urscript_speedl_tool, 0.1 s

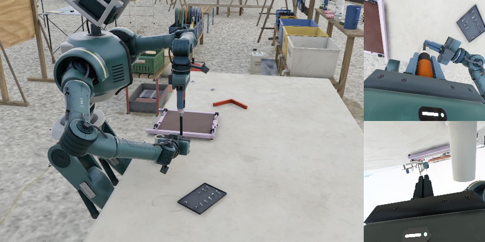R 0 638 1247, 25 24 94, -97 0 26, 2. L 1 492 1258, 0 100 0, -17 0 -99, 30. Base. Camera 738, 0 41 91, 100 -1 0

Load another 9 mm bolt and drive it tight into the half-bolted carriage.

speedl(in_tool([0.000, 0.000, 0.000, 0.00, 0.00, 0.00]), a=5) # right
rq_move(254) # right
speedl(in_tool([0.000, 0.001, 0.009, 0.00, 0.00, 0.61]), a=5) # left
rq_move(255) # left
set_base([0.000, 0.000, 0.00])
